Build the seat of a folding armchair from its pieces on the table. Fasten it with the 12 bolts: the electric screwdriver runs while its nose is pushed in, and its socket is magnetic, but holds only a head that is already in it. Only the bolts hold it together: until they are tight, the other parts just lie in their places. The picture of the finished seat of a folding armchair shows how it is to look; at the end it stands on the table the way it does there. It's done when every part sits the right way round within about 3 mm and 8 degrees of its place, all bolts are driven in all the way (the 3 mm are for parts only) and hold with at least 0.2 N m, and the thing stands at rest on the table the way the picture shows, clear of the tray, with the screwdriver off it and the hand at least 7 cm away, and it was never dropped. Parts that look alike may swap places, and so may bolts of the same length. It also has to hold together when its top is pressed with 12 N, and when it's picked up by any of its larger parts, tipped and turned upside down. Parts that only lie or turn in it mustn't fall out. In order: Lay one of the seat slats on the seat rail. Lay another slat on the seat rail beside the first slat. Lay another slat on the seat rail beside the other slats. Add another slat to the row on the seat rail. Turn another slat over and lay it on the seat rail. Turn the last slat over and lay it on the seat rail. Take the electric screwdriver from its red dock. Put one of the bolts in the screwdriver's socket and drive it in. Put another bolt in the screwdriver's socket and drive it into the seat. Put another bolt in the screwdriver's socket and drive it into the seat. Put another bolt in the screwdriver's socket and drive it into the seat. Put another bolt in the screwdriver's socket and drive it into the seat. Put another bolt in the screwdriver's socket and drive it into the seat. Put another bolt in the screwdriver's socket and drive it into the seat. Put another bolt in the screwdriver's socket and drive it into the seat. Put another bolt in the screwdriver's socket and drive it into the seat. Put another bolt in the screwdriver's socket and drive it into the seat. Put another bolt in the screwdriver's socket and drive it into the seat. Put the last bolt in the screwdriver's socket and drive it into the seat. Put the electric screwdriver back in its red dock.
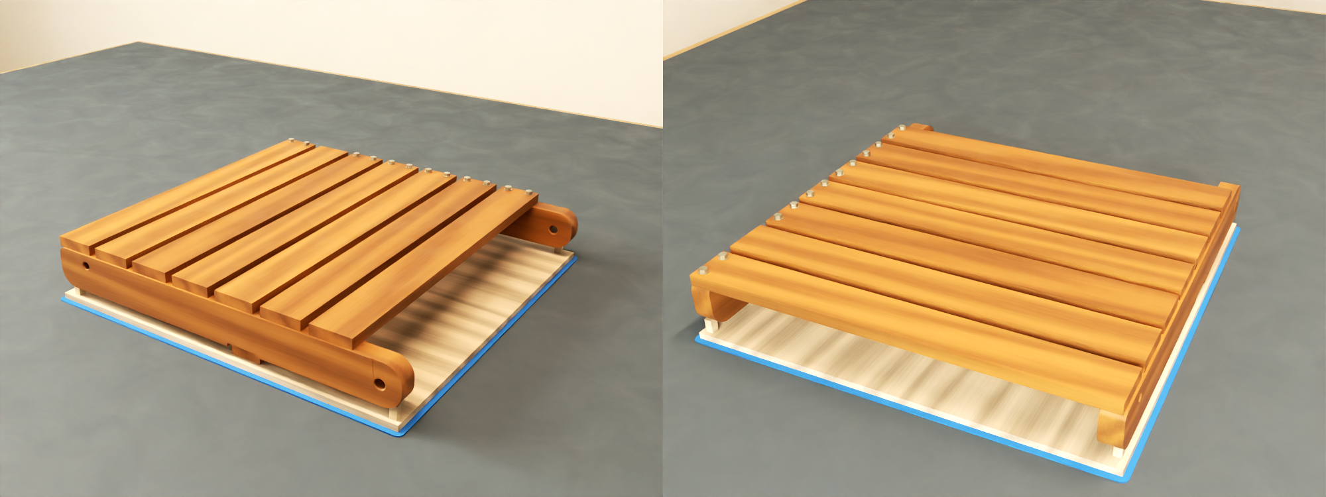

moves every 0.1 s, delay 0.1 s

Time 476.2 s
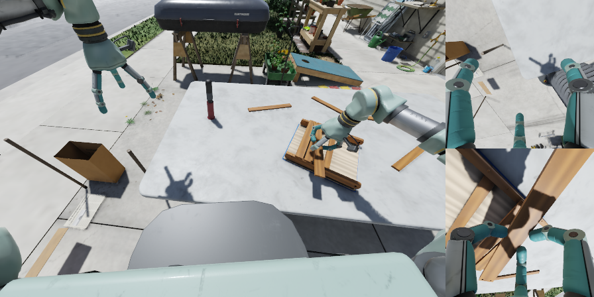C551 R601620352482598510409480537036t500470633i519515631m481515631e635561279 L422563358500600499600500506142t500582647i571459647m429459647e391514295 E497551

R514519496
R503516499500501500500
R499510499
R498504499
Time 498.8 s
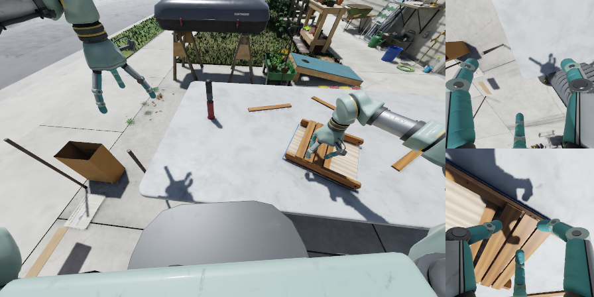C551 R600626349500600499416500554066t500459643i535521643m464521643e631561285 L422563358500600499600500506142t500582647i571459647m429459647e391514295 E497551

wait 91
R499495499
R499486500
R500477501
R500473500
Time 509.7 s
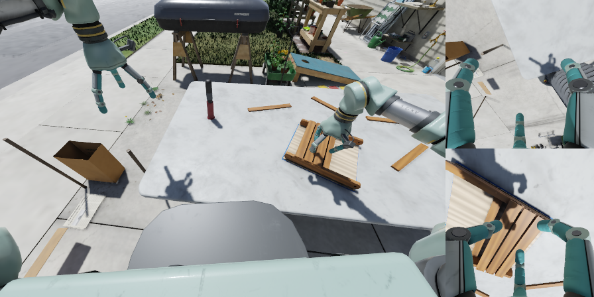C551 R600616349500600499416501554066t500459643i535521643m464521643e633557285 L422563358501600499600499506142t500582647i571459647m429459647e392514295 E497551

B498470500
B497463500
B497458500
B496452500
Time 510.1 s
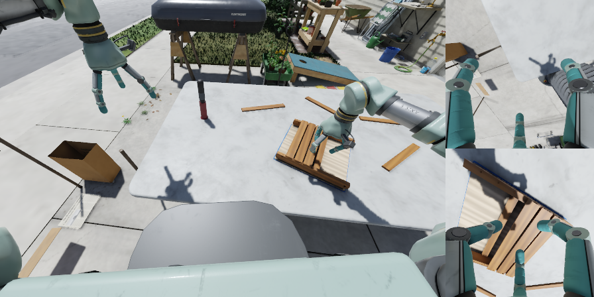C551 R600616349500600499416501554066t500459643i535521643m464521643e632557285 L422563358501600499600499506142t500582647i571459647m429459647e392514295 E497551

B496447500
B495443500
B495439500
B495436500
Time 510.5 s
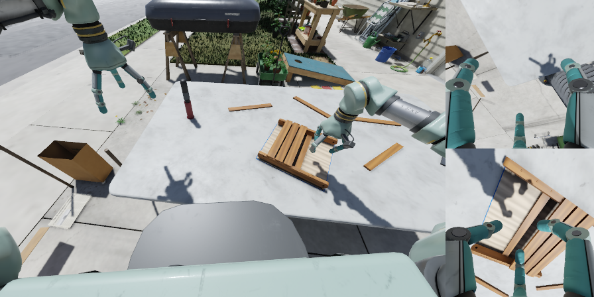C551 R600616349500600499416501554066t500459643i535521643m464521643e632557285 L422563358501600499600499506142t500582647i571459647m429459647e391514295 E497551

B495434500
B495433500
B495432500
B495432500
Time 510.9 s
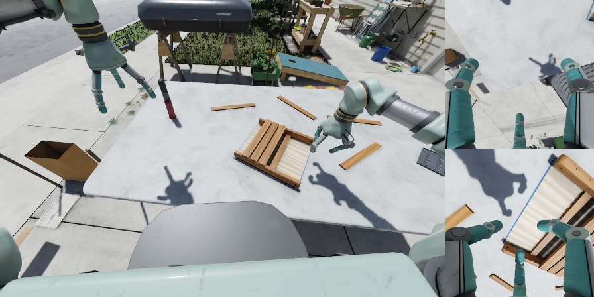C551 R600616349500600499416500554066t500459643i535521643m464521643e635557285 L422563358500600499600500506142t500582647i571459647m429459647e394514295 E497551

B494434500
B494436500
B495438500
B496442500
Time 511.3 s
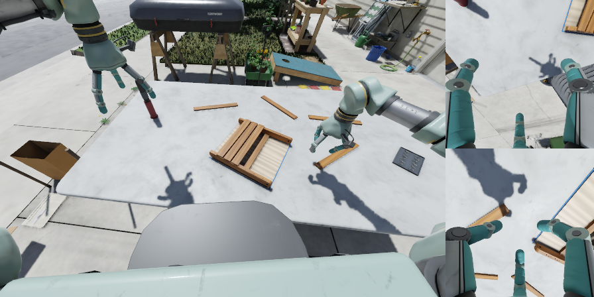C551 R600616349500600499416500554066t500459643i535521643m464521643e631557285 L422563358500600499600500506142t500582647i571459647m429459647e390514295 E497551

B496446500
B496451500
B497457500
B497463500
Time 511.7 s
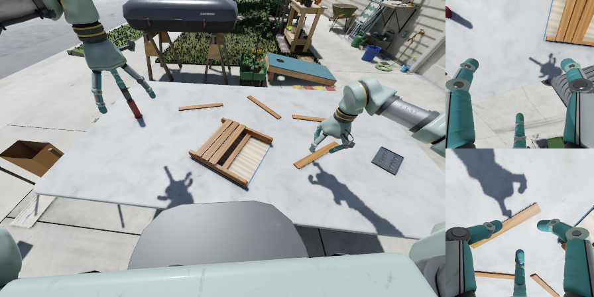C551 R599616349500600499416500554066t500459643i535521643m464521643e631557285 L421563358500600499600500506142t500582647i571459647m429459647e390514295 E497551

B497469500
B498475500
B499483500
B499490500
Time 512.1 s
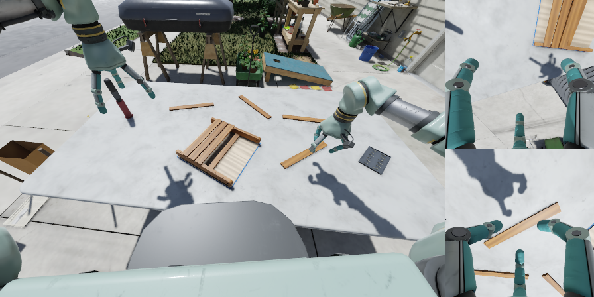C551 R599616349500600499416500554066t500459643i535521643m464521643e631557286 L421563358500600499600500506142t500582647i571459647m429459647e390514295 E497551

hold
hold
hold
hold
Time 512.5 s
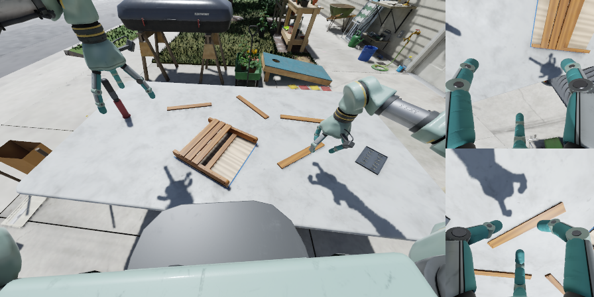C551 R599616349500600499416500554066t500459643i535521643m464521643e631557286 L421563358500600499600500506142t500582647i571459647m429459647e390514295 E497551

hold
hold
hold
hold
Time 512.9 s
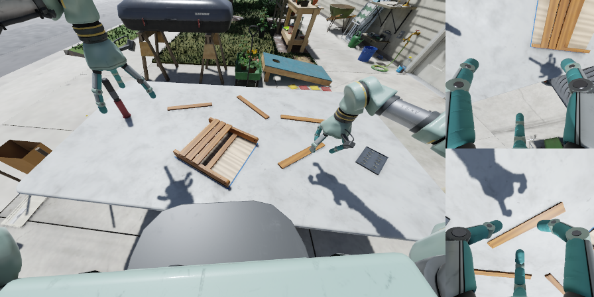C551 R600616349500600499416500554066t500459643i535521643m464521643e631557285 L422563358500600499600500506142t500582647i571459647m429459647e391514295 E497551

hold
hold
hold
hold
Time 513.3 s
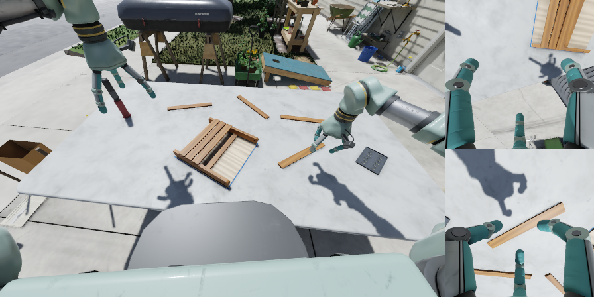C551 R600616349500600499416500554066t500459643i535521643m464521643e632557285 L422563358500600499600500506142t500582647i571459647m429459647e391514295 E497551

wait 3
E494500
E473500
E444500
E420500
E416500
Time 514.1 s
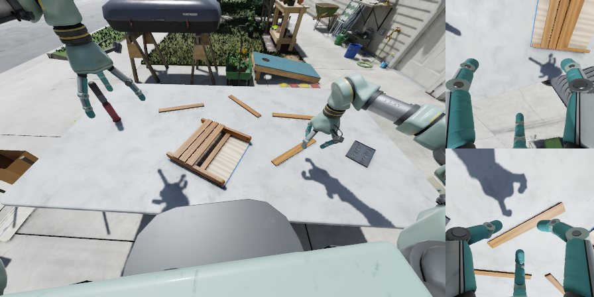C551 R588616358500600499411500546066t500459643i535521643m464521643e626557297 L410563350500600499599500516142t500582647i571459647m429459647e385514285 E492551

E435500
hold
hold
hold
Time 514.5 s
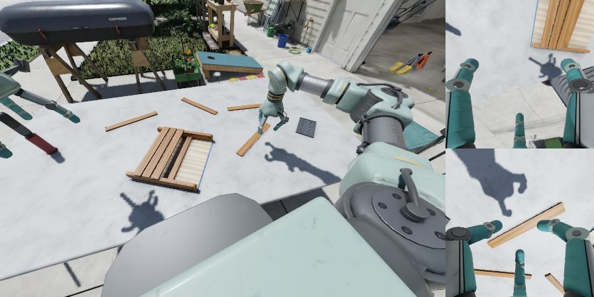C551 R547616378500600499402500518066t500459643i535521643m464521643e600557332 L379563318501600500590500544142t500582647i571459647m429459647e374514248 E474551

hold
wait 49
R500499499500499500500
R501500501500494500500
R501502504500487500500i500500499m500499499
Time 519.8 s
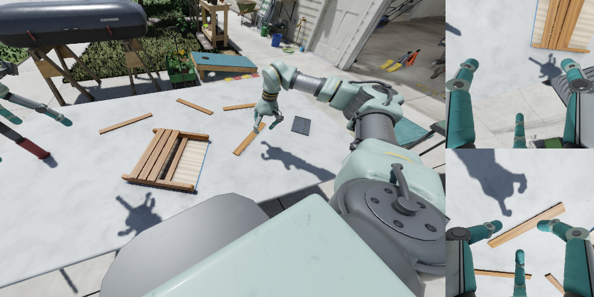C551 R544616379500600499401500516066t500459643i535521643m464521643e599557334 L377563316501600500589500546142t500582647i571459647m429459647e374514246 E473551

R503503508500478500500
R505504512500470500500t500501499i499499499m501499499
R506505515500464500500
R506506516500462500500t500501499
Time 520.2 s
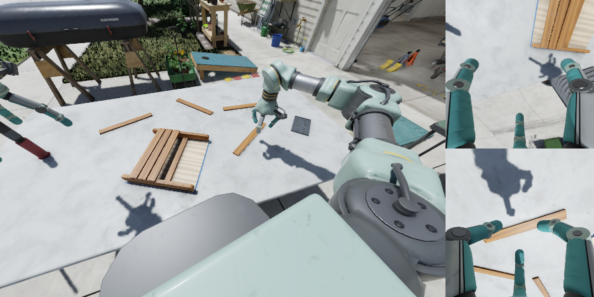C551 R545618382500600498401500490065t500459643i535520642m465520642e598557334 L377563316501600500589500546142t500582647i571459647m429459647e374514246 E473551

R506506516500461500500
R506506515500461501500t500501499i499500499m501500499
R506506515501461501500
R506505515501461500500
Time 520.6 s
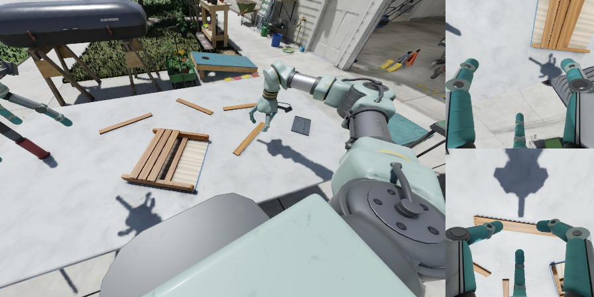C551 R548621388501600498418499442063t500461642i534520642m466520642e595556336 L378563316501600500589500546142t500582647i571459647m429459647e374514246 E473551

R506505516501461500500i500500499
R506504517500461500500m500500499
R507505516500461500500t500500499
R506504515501461500500
